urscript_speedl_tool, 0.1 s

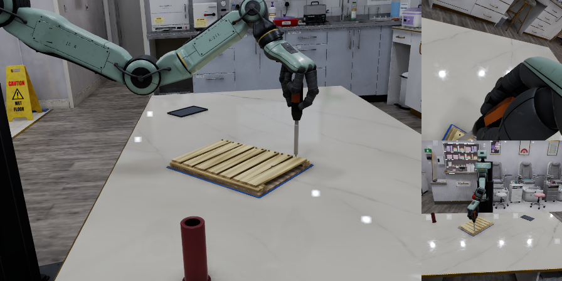R 217 265 1089, 0 100 1, 72 1 -69, 19, tips 20 37 148, 31 73 149, 8 77 149, -13 51 67. Base. Camera 445, -2 32 95, 100 5 0

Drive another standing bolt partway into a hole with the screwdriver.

speedl(in_tool([-0.008, 0.000, 0.005, 0.00, 0.00, 0.00]), a=5)
rq_move(246)
set_thumb([0.000, 0.000, 0.000])
set_index([0.000, 0.000, 0.000])
set_middle([0.000, 0.000, 0.000])
set_ring([0.000, 0.000, 0.000])
set_base([0.000, 0.000, 0.00])
